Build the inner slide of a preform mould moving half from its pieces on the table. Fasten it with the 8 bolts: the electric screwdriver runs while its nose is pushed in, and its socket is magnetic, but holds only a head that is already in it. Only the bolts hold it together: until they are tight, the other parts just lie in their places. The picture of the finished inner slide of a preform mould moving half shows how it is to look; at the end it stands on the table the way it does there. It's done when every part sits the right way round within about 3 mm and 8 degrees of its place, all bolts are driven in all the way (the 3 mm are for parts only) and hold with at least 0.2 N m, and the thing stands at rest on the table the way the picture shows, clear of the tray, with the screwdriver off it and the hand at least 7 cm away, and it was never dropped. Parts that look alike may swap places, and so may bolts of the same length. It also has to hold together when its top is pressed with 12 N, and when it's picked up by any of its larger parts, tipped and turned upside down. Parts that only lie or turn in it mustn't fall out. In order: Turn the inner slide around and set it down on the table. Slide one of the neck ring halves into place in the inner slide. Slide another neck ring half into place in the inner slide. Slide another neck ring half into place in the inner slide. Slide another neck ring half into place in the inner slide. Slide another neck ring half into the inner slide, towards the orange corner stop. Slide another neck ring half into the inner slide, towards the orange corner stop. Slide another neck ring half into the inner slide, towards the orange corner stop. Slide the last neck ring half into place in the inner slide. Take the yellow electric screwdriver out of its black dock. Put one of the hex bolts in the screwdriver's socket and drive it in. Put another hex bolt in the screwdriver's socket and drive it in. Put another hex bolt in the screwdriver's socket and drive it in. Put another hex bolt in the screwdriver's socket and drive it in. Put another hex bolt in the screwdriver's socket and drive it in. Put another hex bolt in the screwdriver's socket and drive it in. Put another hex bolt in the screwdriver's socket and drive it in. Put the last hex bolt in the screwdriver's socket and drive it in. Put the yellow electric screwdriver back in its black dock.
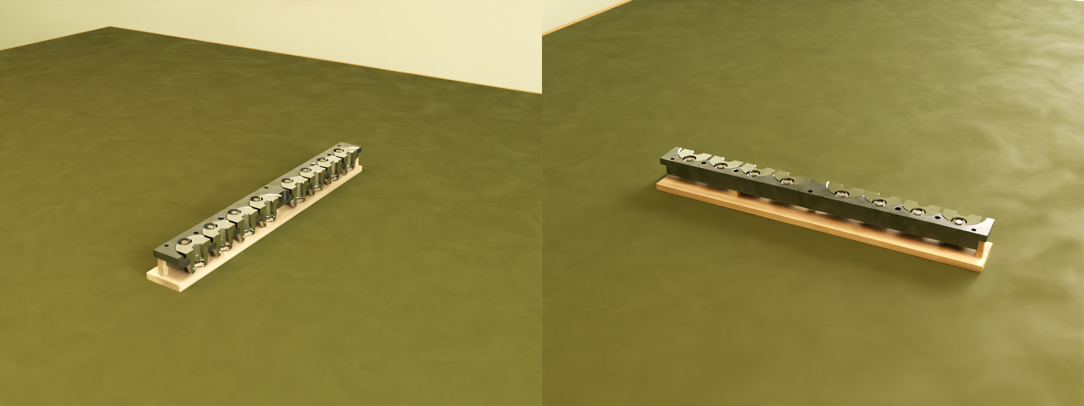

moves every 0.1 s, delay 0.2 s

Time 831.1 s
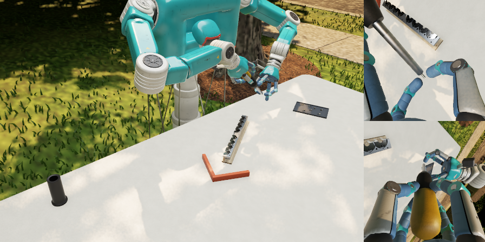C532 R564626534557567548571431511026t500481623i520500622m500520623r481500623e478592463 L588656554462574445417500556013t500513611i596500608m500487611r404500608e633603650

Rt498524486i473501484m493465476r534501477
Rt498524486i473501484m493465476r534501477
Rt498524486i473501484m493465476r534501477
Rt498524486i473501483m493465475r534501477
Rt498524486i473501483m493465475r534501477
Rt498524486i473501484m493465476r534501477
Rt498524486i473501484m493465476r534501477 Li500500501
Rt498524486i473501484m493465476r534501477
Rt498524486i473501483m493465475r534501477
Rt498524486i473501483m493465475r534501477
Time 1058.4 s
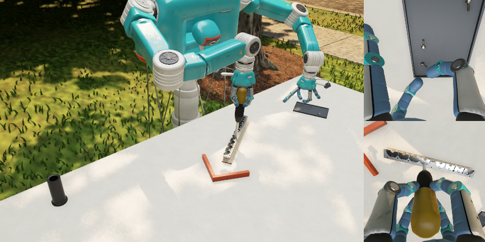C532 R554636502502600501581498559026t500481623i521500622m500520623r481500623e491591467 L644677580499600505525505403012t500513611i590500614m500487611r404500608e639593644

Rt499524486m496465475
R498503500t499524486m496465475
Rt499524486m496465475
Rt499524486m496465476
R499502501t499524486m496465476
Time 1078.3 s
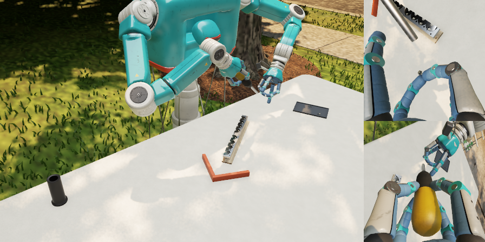C532 R559625531559566547572484432026t500481623i521500622m500520623r481500623e468621478 L591657555462574444417500556000t500505611i577500621m500494611r422500621e637596648

Rt499524486i468498479m497465476r533498478
Rt499524486i468498479m497465476r533498478
Rt499524486i468498479m497465476r533498478
Rt499524486i468498479m497465476r533498477
Rt499524486i468498479m497465476r533498477
Rt499524486i468498479m497465476r533498478
Rt499524486i468498479m497465476r533498478
Rt499524486i468498479m497465476r533498478
Rt499524486i468498479m497465476r533498477
Rt499524486i468498479m497465476r533498477
Rt499524486i468498479m497465476r533498478
Rt499524486i468498479m497465476r533498478
Rt499524486i468498479m497465476r533498478
Rt499524486i468498479m497465476r533498478
Rt499524486i468498479m497465476r533498478
Rt499524486i468498479m497465476r533498478
Rt499524486i468498479m497465476r533498478
Rt499524486i468498479m497465476r533498478
Rt499524486i468498479m497465476r533498478
Rt499524486i468498479m497465476r533498478
Rt499524486i468498479m497465476r533498478
Rt499524486i468498479m497465476r533498478
Rt499524486i468498479m497465476r533498478
R503497502500501499500t499524486i468498479m497465476r533498478
R507497504t499524486i468498479m497465476r533498478 L499498500
R508498505500501499500t499524486i468498479m497465476r533498478 L499497500
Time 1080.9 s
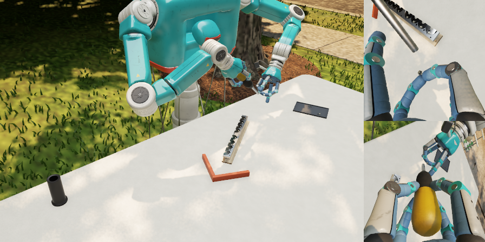C532 R559625531559566547572484432026t500481623i521500622m500520623r481500623e469621478 L590657555462574445417500556000t500505611i577500621m500494611r422500621e637596648

R507498504t499524486i468498479m497465476r533498478
R504498502t499524486i468498479m497465476r533498478
R502499501499500499500t499524486i468498479m497465476r533498478 L499498501
R502499501t499524486i468498479m497465476r533498478 L498497500
R502499501t499524486i468498479m497465476r533498478
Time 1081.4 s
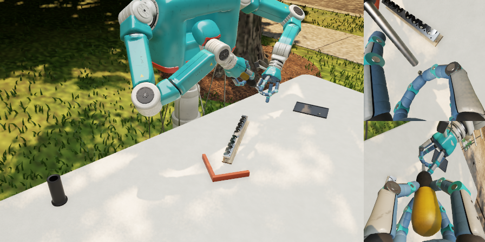C532 R563625533560565546571483431026t500481623i521500622m500520623r481500623e472622479 L590657554462574445417500556000t500505611i577500621m500494611r422500621e637596648

R501499501t499524486i468498479m497465476r533498478 L499496500
R501499501t499524486i468498479m497465476r533498478
R500498501t499524486i468498479m497465476r533498478
Rt499524486i468498479m497465476r533498478 L499498500
Rt499524486i468498479m497465476r533498478
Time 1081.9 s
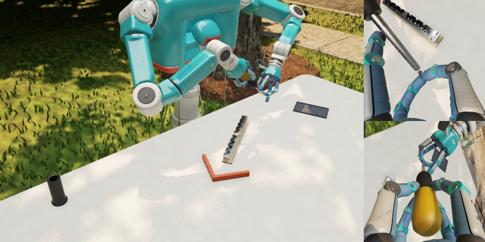C532 R564626533561565545571482432026t500481623i521500622m500520623r481500623e473622480 L590656554462574445417500556000t500505611i577500621m500494611r422500621e637596648

Rt499524486i468498479m497465476r533498478
Rt499524486i468498479m497465476r533498478
Rt499524486i468498479m497465476r533498478
Rt499524486i468498479m497465476r533498478
Rt499524486i468498479m497465476r533498478
Rt499524486i468498479m497465476r533498478
Rt499524486i468498479m497465476r533498478
Rt499524486i468498479m497465476r533498478
Rt499524486i468498479m497465476r533498478 Lt500495497
Rt499524486i468498479m497465476r533498478
Rt499524486i468498479m497465476r533498478 Lm500507496
Rt499524486i468498479m497465476r533498478 Lt500493494i502500499m500511492r498500499
Ri468498479m497465476r533498478 L500499499t500489490i503500498m500517485
Ri468498479m497465476r533498478 Lt500486486i501500499m500522478r499500500
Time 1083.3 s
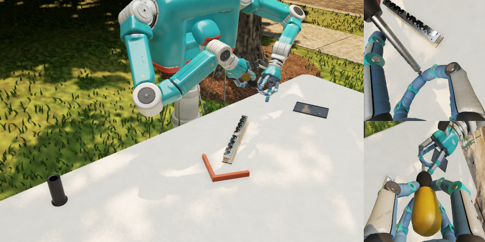C532 R564626533561565545571482432026t500481623i521500622m500520623r481500623e473622480 L590656554462574445417500556000t500505611i577500621m500494612r422500621e637596648

Ri468498479m497465476r533498478 L499498499i499500500r501500501
Ri468498479m497465476r533498478 L498497500t500485486i498500501r503500501
Ri468498479m497465476r533498478 Li498500501r502500501
Ri468498479m497465476r533498478 L498497501i498500501r502500501
Ri468498479m497465476r533498478 L497497501
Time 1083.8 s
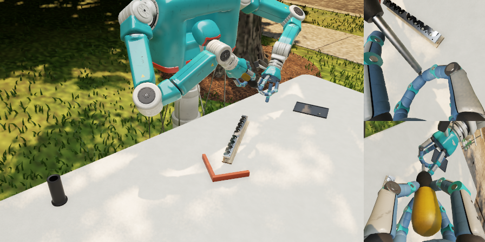C532 R564626533561565545571482432026t500481623i521500622m500520623r481500623e473622480 L590656554462574445417500556000t500505611i577500621m500494612r423500621e637597647

Ri468498479m497465476r533498478 L497498501r502500501
Ri468498479m497465476r533498478 L497498501
Ri468498479m497465476r533498478 Lr501500500
R500498501498498498500i468498479m497465476r533498478
R500498500496496497500i468498479m497465476r533498478
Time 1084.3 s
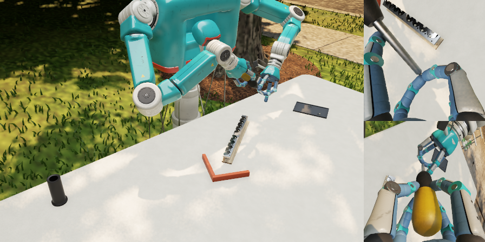C532 R564626533561565545571482432026t500481623i521500622m500520623r481500623e473622480 L589655554462574445417500556000t500504611i576500621m500494612r425500622e637597647

R499497500496495496500i468498479m497465476r533498478
R499497501496495496500i468498479m497465476r533498478
R499498501496495496500i468498479m497465476r533498478
R499498500496495496500i468498479m497465476r533498478
R499498500496495496500i468498479m497465476r533498478
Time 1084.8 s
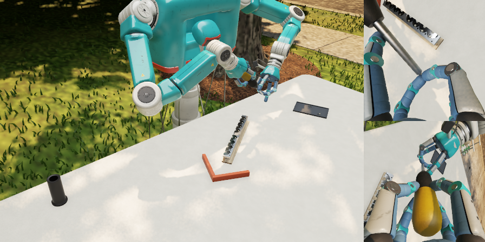C532 R564626533561565546575472441026t500481623i521500622m500520623r481500623e473621478 L588655554462574445417500556000t500505611i576500621m500494612r425500622e637597647

R499498501497496497500i468498479m497465476r533498478 L499498500
Ri468498479m497465476r533498478
Ri468498479m497465476r533498478
Ri468498479m497465476r533498478
Ri468498479m497465476r533498478
Ri468498479m497465476r533498478
Ri467498479m497465476r533498478
Ri467498479m497465476r533498478
Ri467498479m497465476r533498478
Ri467498479m497465476r533498478
Ri467498479m498465476r533498478
Ri467498479m498465476r533498478
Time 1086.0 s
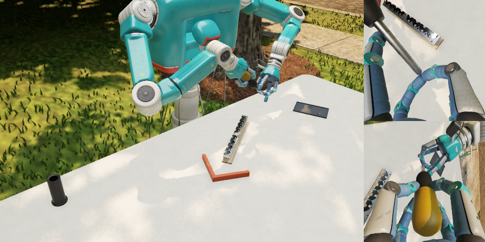C532 R564626533561565546577467445026t500481623i521500623m500520623r481500623e473620477 L588655554462574445417500556000t500505612i576500621m500494612r425500622e637597647

Ri467498478m498465476r533498478 L499497500
Ri467498478m498465476r533498478
Ri467498478m498465476r533498478 L499498500t500490491m500516487
Ri467498478m498465476r533498478 Lt500498498m500504497
Ri467498478m498465476r533498478 Lt500501500m500499500
Ri467498478m498465476r533498478 Lt500503500m500497500
Ri467498478m498465476r533498478 Lt500504500m500496500
Ri467498478m498465476r533498478 Lt500506500i503500499m500494500r497500499
Ri467498478m498465476r533498478 Lt500506500i510500495m500494500r489500494
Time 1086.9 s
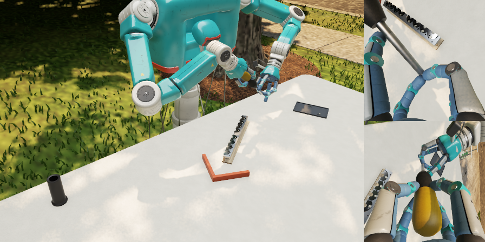C532 R564626533561565546577467445026t500481623i521500623m500520623r481500623e473620478 L588655554462574444417500556001t500507612i576500621m500492612r425500622e637597647

Ri467498478m498465476r533498478 Li512500493m500496499r486500492
Ri467498478m498465476r533498478 Li511500493r485500490
Ri467498478m498465476r533498478 Li511500492r488500492
Ri467498478m498465476r533498478 Li509500494r492500494
Ri467498478m498465476r533498478 Li507500495r495500496
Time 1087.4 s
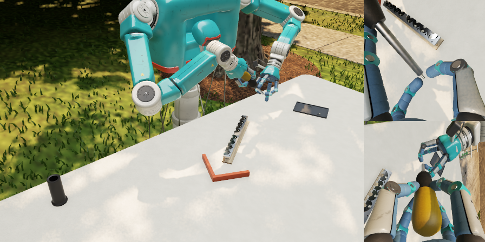C532 R564626533561565546577467445026t500481623i521500623m500520623r481500623e473620478 L588655554462574445417500556012t500513612i589500614m500487611r409500613e637597647

Ri467498478m498465476r533498478 Li504500497
Ri467498478m498465476r533498478 Li502500498
Ri467498478m498465476r533498478
Ri467497478m498465476r533497478
Ri467497478m498465476r533497478 Li502500498
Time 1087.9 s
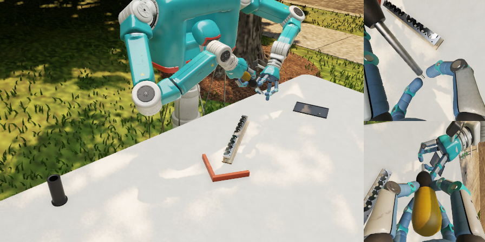C532 R564626533561565546577467445026t500481623i521500623m500520623r481500623e473620478 L588655554462574445417500556013t500513612i595500610m500487611r404500609e637597647

Ri467497478m498465476r533497478
Ri467497478m498465476r533497478
Ri467497478m498465476r533497478
Ri467497478m498465476r533497478 Li503500497
Ri467497478m498465476r533497478
Ri467497478m498465476r533497478
Ri467497478m498465476r533497478
Ri467497478m498465476r533497478
Ri467497478m498465476r533497478
Ri467497478m498465476r533497478
Ri467497478m498465476r533497478
Ri467497478m498465476r533497478
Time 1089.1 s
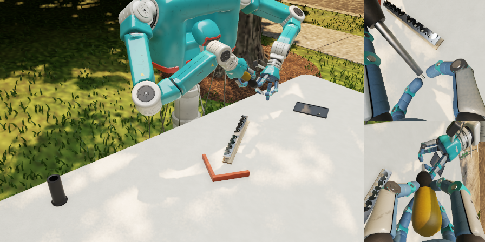C532 R564626533561565546577467445026t500481623i521500623m500520623r481500623e473620478 L588655554462574445417500556013t500513612i594500610m500487611r404500609e637597647

Ri467497478m498465476r533497478
Ri467497478m498465476r533497478
Ri467497478m498465476r533497478
Ri467497478m498465476r533497478
Ri467497478m498465476r533497478
Ri467497478m498465476r533497478
Ri467497478m498465476r533497478
Ri467497478m498465476r533497478
Ri467497478m498465476r533497478
Ri467497478m498465476r533497478
Ri467497478m498465476r533497478
Ri467497478m498465476r533497478
Ri467497478m498465476r533497478
Ri467497478m498465476r533497478
Ri467497478m498465476r533497478
Ri467497478m498465476r533497478
Ri467497478m498465476r533497478
Ri467497478m498465476r533497478
Ri467497478m498465476r533497478
Ri467497478m498465476r533497478
Ri467497478m498465476r533497478
Ri467497478m498465476r533497478
Ri467497478m498465476r533497478
Ri467497478m498465476r533497478
Ri467497477m498465476r533497478
Ri467497477m498465476r533497478
Ri467497477m498465476r533497478
Ri467497478m498465476r533497478
Ri467497478m498465476r533497478
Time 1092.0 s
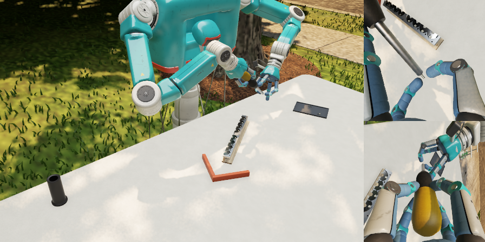C532 R564626533561565546577467445026t500481623i521500623m500520623r481500623e473620478 L588655554462574445417500556013t500513612i594500610m500487611r404500609e637597647

Ri467497477m498465476r533497478
Ri467497477m498465476r533497478
Ri467497477m498465476r533497478
Ri467497477m498465476r533497478
Ri467497477m498465476r533497478
Ri467497477m498465476r533497478
Ri467497477m498465476r533497478
Ri467497477m498465476r533497478
Ri467497477m498465476r533497478
Ri467497477m498465476r533497478
Ri467497477m498465476r533497478
Ri467497477m498465476r533497478
Ri467497477m498465476r533497478
Ri467497477m498465476r533497478
Ri467497477m498465476r533497478
Ri467497477m498465476r533497478
Ri467497477m498465476r533497478
Ri467497477m498465476r533497478
Ri467497477m498465476r533497478
Ri467497477m498465476r533497478
Ri467497477m498465476r533497478
Ri467497477m498465476r533497478
Ri467497477m498465476r533497478
Ri467497477m498465476r533497478
Ri467497477m498465476r533497478
Ri467497477m498465476r533497478
Ri467497477m498465476r533497478
Ri467497477m498465476r533497478
Ri467497477m498465476r533497478
R498496500i467497477m498465476r533497478 L503498502
R495494499i467497477m498465476r533497478 L509496504
R492492499499500500500i467497477m498465476r533497478 L515494506
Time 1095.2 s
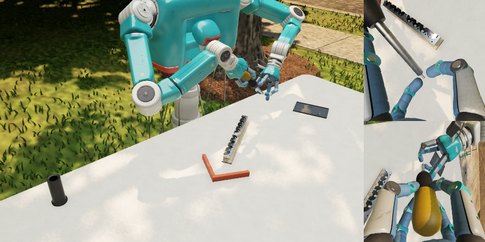C532 R564626533561565546577467445026t500481623i521500623m500520623r481500623e472620477 L589655554462574445417500556013t500513612i594500610m500487611r404500609e637597647

R491492498499499500500i467497477m498465476r533497478 L519492508
R492492497498498500500i467497477m498465476r532497478 L519491508
R492493494496497501500i467497477m498465476r533497478 L517491507501498501500
R493493491494495502500i467497477m498465476r533497478 L517493506505493504500
R494494489492493502500i467497477m498465476r533497478 L521497508511484509500
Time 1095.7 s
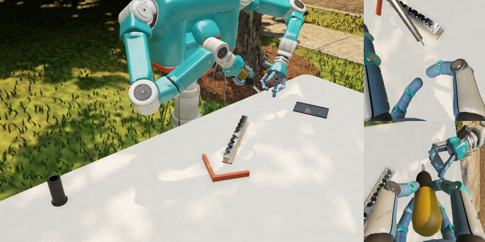C532 R560623531559567545579466448026t500481623i521500622m500520623r481500623e471617475 L598652557463574445417499555013t500513612i594500610m500487611r404500609e638588652

R496495486490491503500i467497477m498465476r533497478 L523500509516476513500e501488504
R498496484488490504500i467497477m498465476r533497478 L520502508518471515500
R499496482486488505500i467497477m498465476r533497478 L518503507519468515500
R499497480486485506500i467497477m498465476r533497478 L517504506518467515500
R499497479487484507500i467497477m498465476r533497478 L517503505518467514500
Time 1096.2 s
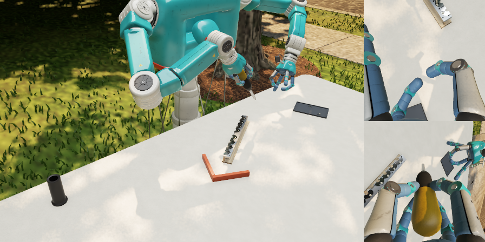C532 R558622523546579540588463470026t500481623i521500622m500520623r481500623e474606468 L609653561468581451406468510013t500513612i594500610m500487611r404500609e639583654

R499497478487484507500i467497477m498465476r533497478 L516504505518466514500
R500498478487484507500i467497477m498465476r533497478 L516504505517465513500
R499498479488483507500i467497477m498465476r533497478 L517504505516464512500
R499498480490483507500i467497477m498465476r533497478 L517503505515463511500
R499498481491485507500i467497477m498465476r533497478 L516503505515463511500e502497496
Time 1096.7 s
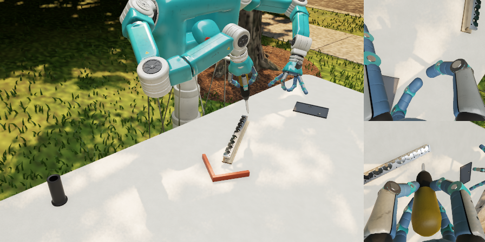C532 R557623511524592530596473507026t500481623i521500622m500520623r481500623e482593465 L619656564475588460433454442013t500513612i594500610m500487611r404500609e639583653

R500497484492486507500i467497477m498465476r533497478 L516503506515463510500
R500497485493487507500i467497477m498465476r533497478 L516504506514462509500
R499497486494488506500i467497477m498465476r533497478 L516505506513462508500
R498497488495490505500i467497477m498465476r533497478 L516504506513462508500
R499497490496491505500i467497477m498465476r533497478 L516503505512461507500
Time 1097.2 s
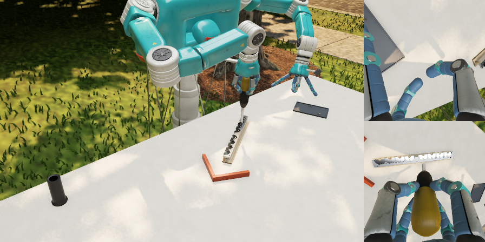C532 R557623501505598520593489535026t500481623i521500622m500520623r481500623e488586465 L628659567483594470497469405013t500513612i594500610m500487611r404500609e640583651

R499498491497492505500i467497477m498465476r533497478 L516504505511461506500
R499499491497492505500i467497477m498465476r533497478 L517504506510460505500
R499500490497492505500i467497477m498465476r533497478e506489500 L516503506510460504500
R499501490497492504500i467497477m498465476r533497478e506486500 L516503505510460503500
R499502491498492504500i467497477m498465476r533497478 L517504504509460502500
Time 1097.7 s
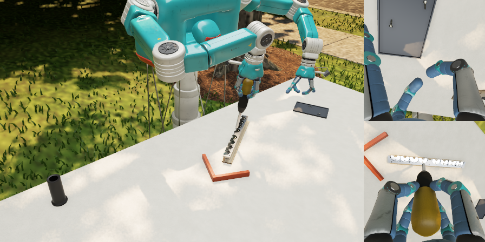C532 R556624495492599514587500550026t500481623i521500622m500520623r481500623e493582465 L638662569491597480566491425013t500513612i594500610m500487611r404500609e640585649

R499502494499494504500i467497477m498465476r533497478 L516504505508460501500
R499504497499496503500i467497477m498465476r533497478 L515505506507460501500
R500504499i467497477m498465476r533497478 L515504506506459500500
R500504500i467497477m498465476r533497478 L516504507506459499500e501503494
R500504500i467497477m498465476r533497478 L515507506505460498500
